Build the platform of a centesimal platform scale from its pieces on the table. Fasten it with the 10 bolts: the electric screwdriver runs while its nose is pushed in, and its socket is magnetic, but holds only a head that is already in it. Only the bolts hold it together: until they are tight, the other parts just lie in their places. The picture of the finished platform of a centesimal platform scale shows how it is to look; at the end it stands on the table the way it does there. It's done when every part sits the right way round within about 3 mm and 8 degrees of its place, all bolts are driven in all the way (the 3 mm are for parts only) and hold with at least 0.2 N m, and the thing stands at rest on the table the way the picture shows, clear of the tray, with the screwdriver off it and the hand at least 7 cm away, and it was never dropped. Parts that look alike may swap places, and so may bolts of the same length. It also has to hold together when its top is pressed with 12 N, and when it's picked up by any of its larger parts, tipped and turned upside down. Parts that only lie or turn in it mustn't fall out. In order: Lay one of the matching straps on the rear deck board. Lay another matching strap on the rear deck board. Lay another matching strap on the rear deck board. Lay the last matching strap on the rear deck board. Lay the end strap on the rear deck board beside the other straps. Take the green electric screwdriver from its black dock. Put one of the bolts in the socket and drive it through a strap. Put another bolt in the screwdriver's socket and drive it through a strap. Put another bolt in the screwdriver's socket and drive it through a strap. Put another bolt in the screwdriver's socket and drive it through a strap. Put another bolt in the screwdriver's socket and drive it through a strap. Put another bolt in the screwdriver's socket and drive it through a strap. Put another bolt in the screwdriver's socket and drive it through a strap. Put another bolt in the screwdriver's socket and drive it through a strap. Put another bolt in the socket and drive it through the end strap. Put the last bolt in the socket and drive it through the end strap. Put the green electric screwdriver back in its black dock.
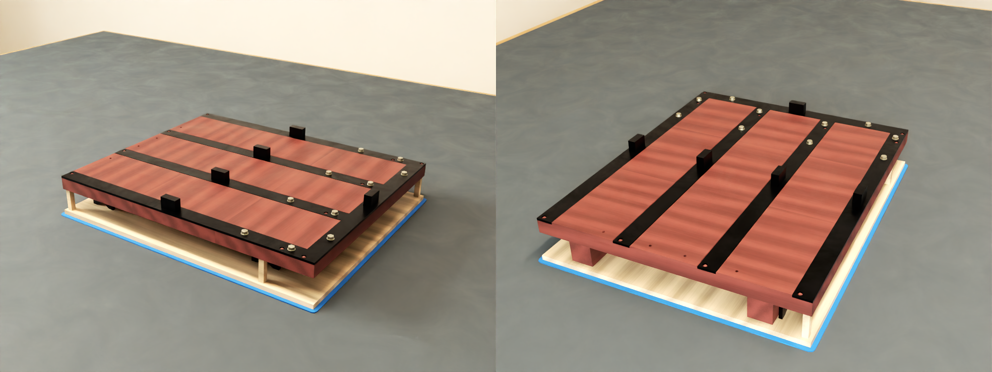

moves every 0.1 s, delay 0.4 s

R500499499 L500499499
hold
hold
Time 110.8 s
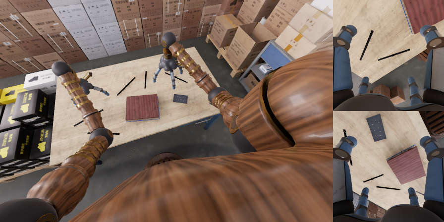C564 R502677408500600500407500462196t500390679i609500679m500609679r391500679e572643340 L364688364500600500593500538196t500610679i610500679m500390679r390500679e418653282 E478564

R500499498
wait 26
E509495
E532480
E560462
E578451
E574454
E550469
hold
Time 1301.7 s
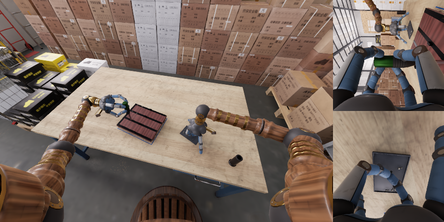C551 R552705359500600500402500482000t500493662i635500667m500508662r364500666e639616305 L428657389599500483487569429040t500531676i530501677m499472677r471498677e377639299 E500550

L501502499t497479489
L501502499t497479489
L501503498t497480489
Lt497480489
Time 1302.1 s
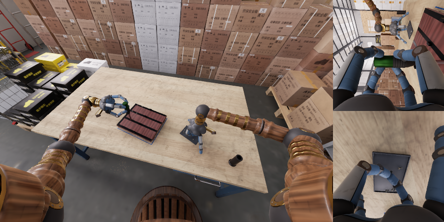C551 R552705359500600500402500482000t500493662i635500667m500508662r364500666e639616305 L428658389599500483487569429040t500531676i531501677m499472677r471498677e378639299 E500550

L501503499t497480489
L501503499t497480489
Lt497480489
L501503499t497480489
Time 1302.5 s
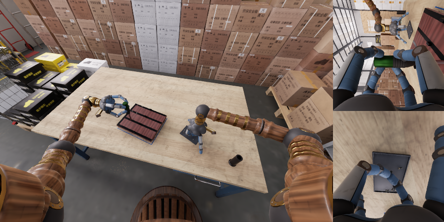C551 R552705359500600500402500482000t500493662i635500667m500508662r364500666e639616305 L428658389599500483487569429040t500531676i531501677m499472677r471498677e378639299 E500550

Lt497480489
L500504499t497480489
Lt497480489
Lt497480489
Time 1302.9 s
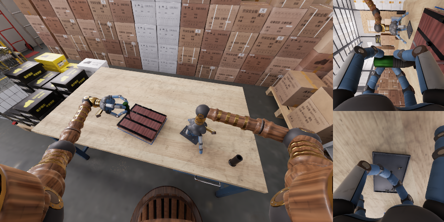C551 R552705360500600500402500482000t500493662i635500667m500508662r364500666e639616305 L428658389599500483487569429040t500531676i531501677m499472677r472498677e378639300 E500550

Lt497480489
L501504499t497480489
Lt497480489
Lt497480489
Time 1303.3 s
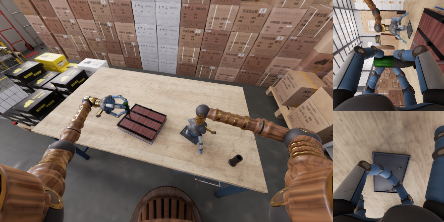C551 R552705360500600500402500482000t500493662i635500667m500508662r364500666e639616305 L428659389599500483487569429040t500531676i531501677m499471677r472498677e378639300 E500550

Lt497480489
Lt497480489
Lt497480489
Lt497480489
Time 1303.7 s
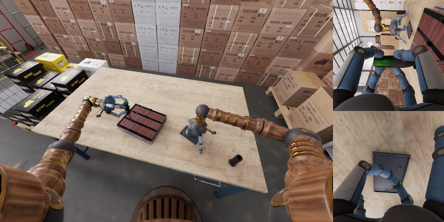C551 R552705360500600500402500482000t500493662i635500667m500508662r364500666e639616305 L428659389599500483487569429040t500531676i531501677m499471677r472498677e378639300 E500550

Lt497480489
Lt497480489
Lt497480489
Lt497480489
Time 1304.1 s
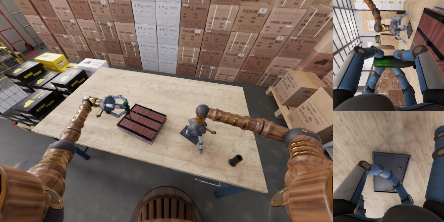C551 R552705360500600500402500482000t500493662i635500667m500508662r364500666e639616305 L428659389599500483487569429040t500531676i531501677m499471677r472498677e378639300 E500550

Lt497479489r529520482
Lt497480489r530520481
Lt497480489
Lt497480489
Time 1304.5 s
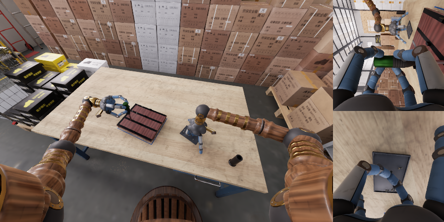C551 R552705360500600500402500482000t500493662i635500667m500508662r364500666e639616305 L428659389599500483487569429040t500531677i531501677m499472676r472498676e378639300 E500550

Lt497480489
Lt497480489
Lt497480489
Lt497480489
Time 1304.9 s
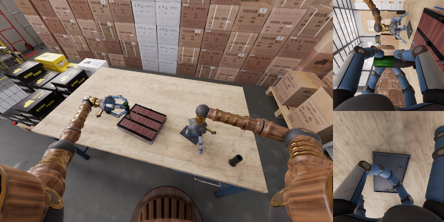C551 R552705360500600500402500482000t500493662i635500667m500508662r364500666e639616305 L428659389599500483487569429040t500531676i531501677m499472677r472498677e378639300 E500550

Lt497480489
Lt497480489
Lt497480489
Lt497480489
Lt497480489
Lt497480489
Lt497480489
Lt497480489
Lt497480489
Lt497480489
Lt497480489
Lt497480489
Lt497480489
Lt497480489
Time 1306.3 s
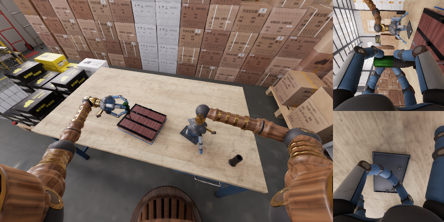C551 R552705360500600500402500482000t500493662i635500667m500508662r364500666e639616305 L428659389599500483487569429040t500531676i531501677m499472677r472498677e378639300 E500550

Lt497480489
Lt497480489
Lt497480489
Lt497480489
Lt497480489
Lt497480489
Lt497480489
Lt497480489
Lt497480489
Lt497480489
Rm500498499 Lt497480489
Lt497480489
Lt497480489
Lt497480489
Lt497480489i468481479
Lt497480489
Lt497480489
Lt497480489
Lt497480489
Lt497480489
Lt497480489
Lt497480489
Lt497480489
Lt497480489
Lt497480489
Lt497480489
Lt497480489m519532479
Rt500501500 Lt497480489
Lt497480489
Lt497480489
Lt497480489
Lt497480489
Lt497480489
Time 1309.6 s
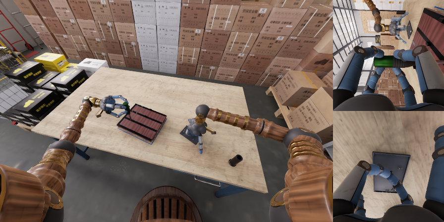C551 R552705360500600500402500482000t500493662i635500667m500508662r364500666e639616305 L428659389599500483487569429040t500531676i531501677m499472677r472498677e378639300 E500550

Lt497480489
Lt497480489
Lt497480489
Lt497480489
Lt497480489
Lt497480489
Lt497480489
Lt497480489
Lt497480489
Lt497480489
Lt497480489
Lt497480489
R500497499 L501499499t497480489
R500490499 L501489498t497480489
R500481500500502501500 L501477498t497480489
R500472501501506505500r501500500 L501463498t497480489e491495497
R500469501503510508500 L502455498t497480489
R499473501503512510500r501500501 L506452498t497480489i469481480
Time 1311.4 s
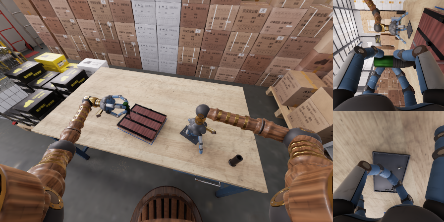C551 R552704359500600500402500482000t500493662i635500667m500508662r364500666e639616305 L428658389599501483487569429040t500531676i531501677m499472677r472498677e378639300 E500550

R499480502502513511500 L513453499t497480489e494493502
R500485504502514512500e508510477 L523459498t497480489
R499487504501514513500 L532466497t497480489
R500488504501513513500r499500499 L540472495t497480489
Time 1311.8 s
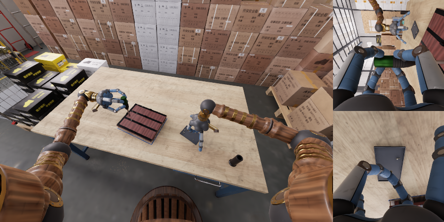C551 R552692360492600503401492492000t500493662i635500667m500508662r366500666e643614301 L429642389599501483487569429040t500531676i530502677m499472677r471498677e375638297 E500550

R500488503501513512500t500501499 L543475495t497480489
R499489502500513513500 L543476494t497480489e507504504
R498490503499512513500r501500500 L542477493t497480489
R498489504499512513500 L542478493t497480489
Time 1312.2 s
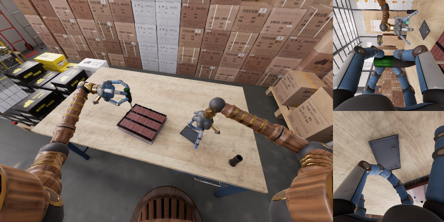C551 R550685362475597508404474513000t500493663i635500667m500508662r366500667e647619290 L440625388598502483486569429040t500531676i530502677m499472677r471498677e373637296 E500550

R498489503498512513500 L543477495t497480489e509501509
R498489503498512514500 L543477495t497480489
R498490503497511513500 L543477494t497480489
R497490503497511513500 L542477494t497480489e510496513
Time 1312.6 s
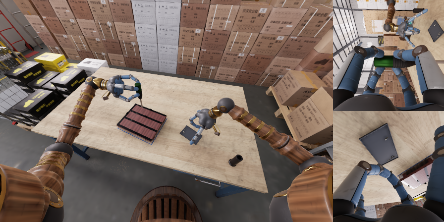C551 R549680364460590514415457531000t500493662i635500667m500508662r366500667e648626279 L459615386598502483486569429040t500531676i530502677m499472677r471498677e376639297 E500550

R497490503497511514500 L542477495t497480489
R498490503496511514500 L542477495t497480489
R499490502495510514500 L542477496t497480489e511492518
R498490503495509515500 L542478497t497480489
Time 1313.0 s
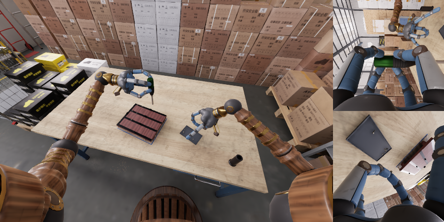C551 R547675366445582519432444547000t500493662i635500667m500508662r366500667e645634270 L479605384598501482486569429040t500531676i530502677m499472677r471498677e380639301 E500550

R497490503495509515500 L542479497t497480489
R497490503495509514500 L542478497t497480489e514489521
R498489503494508514500 L542477496t497480489
R498489502493508515500e488512492 L541476496t497480489
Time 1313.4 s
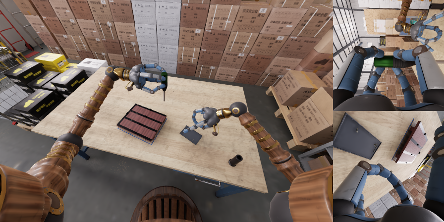C551 R546670368431568524458435563000t500493662i635500667m500508662r366500667e640644260 L500594383598501482486569429040t500531676i530502677m499472677r471498677e385635310 E500550

R497490502493507515500 L538477496t497480489
R497490503494506515500 L531481496t497480489e513486517
R496490503493506515500 L524486498t497480489
R496489503492506515500 L517489499t497480489
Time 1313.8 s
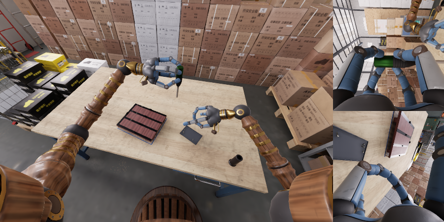C551 R545666370422556527478434572000t500493662i635500667m500508662r366500667e635649256 L517586381598501482486569429040t500531676i530502677m499472677r471499677e390631317 E500550

R497490503492505515500 L512491498t497480490
R496490503493504515500 L506495498t497480490
R496490503492504516500 Lt497480489
R497490503492504516500 Lt497480489
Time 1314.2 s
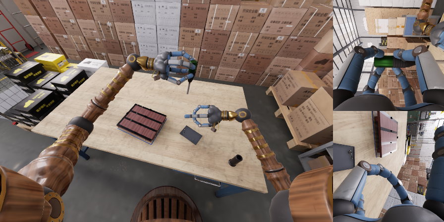C551 R543661372413540530501441581000t500493662i635500667m500508662r366500667e629655252 L530579381598501482486569429040t500531676i530502677m499472677r471498677e395625325 E500550

R497490503492503515500e486509500 Lt497480489
R497490502491502515500 Lt497480489
R497490502491501515500 Lt497480489
R496490503492501516500 Lt497480489
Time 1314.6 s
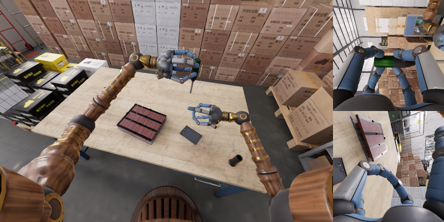C551 R542656374408523532519454587000t500493662i635500667m500508662r366500667e621660250 L533577380599501483487569429040t500531677i530502677m499472677r471499677e397624327 E500550

R496490503492501516500 Lt497480489
R496491502492500515500e487507504 Lt497480489
R497491501492499514500 Lt497480489
R497492501494499511500 Lt497480489
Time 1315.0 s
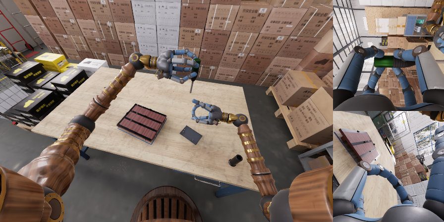C551 R541651375406505533530473591000t500493662i635500667m500508662r366500667e615664249 L533577380599501483487569429040t500531677i530502677m499472677r471499677e397624327 E500550

R497494502496499509500 Lt497480489
R497495502496499507500 Lt497480489
R498495501497500506500 Lt497480489
R499497500499500503500 Lt497480489
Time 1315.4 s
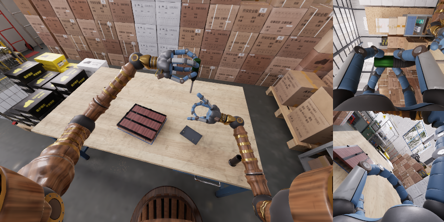C551 R540647377406489533534492594000t500493662i635500667m500508662r366500667e608668250 L533577380599501483487569429040t500531677i530502677m499472677r471499677e397624327 E500550

Lt497480489
Lt497480489
Lt497480489
Lt497480489
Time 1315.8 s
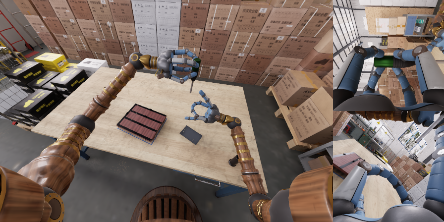C551 R539644378407481533533500594000t500493662i635500667m500507662r366500667e605669251 L533577380599501483487569429040t500531677i530502677m499472677r471499677e397624327 E500550

Lt497480489
Lt497480489
Lt497480489
Lt497480489
Lt497480489
Lt497480489
Lt497480489
Lt497480489
Lt497480489
Lt497480489
Lt497480489
Lt497480489
Lt497480489
Lt497480489
Lt497480489
Lt497480489
Lt497480489
Lt497480489
Lt497480489
Lt497480489
Lt497480489
Lt497480489
Lt497480489
Lt497480489
Lt497480489
Lt497480489
Lt497480489
Lt497480489
Lt497480489
Lt497480489
Lt497480489
Lt497480489
Lt497480489
Lt497480489
Lt497480489
Lt497480489
Lt497480489
Lt497480489
Lt497480489
Lt497480489
Lt497480489
Lt497480489
Lt497480489
Lt497480489
Lt497480489
Lt497480489
Lt497480489
Lt497480489
Lt497480489
Lt497480489
Lt497480489
Lt497480489
Lt497480489
Lt497480489
Lt497480489
Lt497480489
Lt497480489
Lt497480489
Lt497480489
Lt497480489
Lt497480489
Lt497480489
Lt497480489
L500504498500498500500t497480489
L502513496500495500500t497480489
L505522495500493500500t497480489e495516485
L506529495500490500500t497480489
L507532493500490500500t497480489
